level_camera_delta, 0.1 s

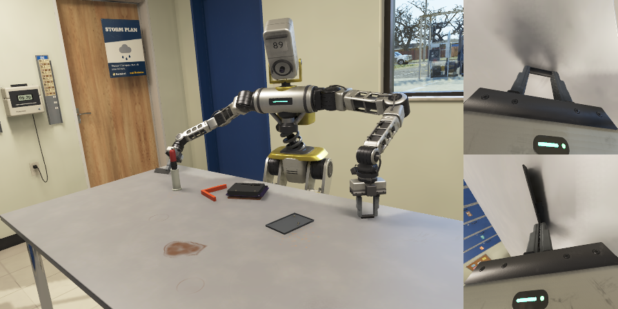R -418 524 2007, -38 70 -60, 38 71 59, 1. L 437 528 1182, 0 100 0, 100 0 -5, 43. Base. Camera 549, -2 23 97, 100 9 0

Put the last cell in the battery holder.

R500500500500500500499 L500497500500500500492 B500500500
